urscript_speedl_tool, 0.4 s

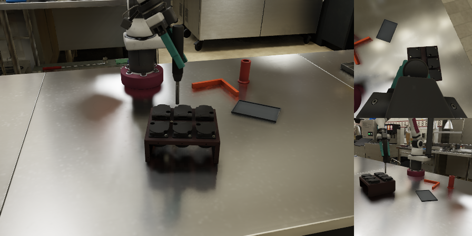R 14 304 815, 48 87 -11, -19 -1 -98, 30. Camera 531, 0 51 86, 100 -1 0

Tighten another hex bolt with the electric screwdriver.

speedl(in_tool([-0.008, -0.003, 0.006, 0.00, 0.00, 0.00]), a=5)
rq_move(253)
